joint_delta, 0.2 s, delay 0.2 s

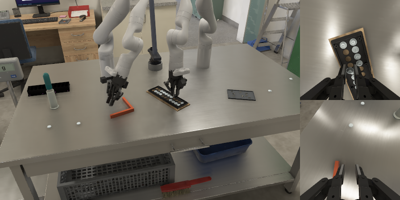R joints 50 41 44 122 5 23 -88, 463 -344 77, 17 -45 -87, -93 -36 0, 26. L joints 40 42 -1 95 1 42 -51, 438 9 57, 0 0 -100, 16 -99 0, 18. Camera 1579 -364 778, -82 17 -54, 21 98 -2

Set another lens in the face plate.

R408635555318437692390500 L500501499498502501503495
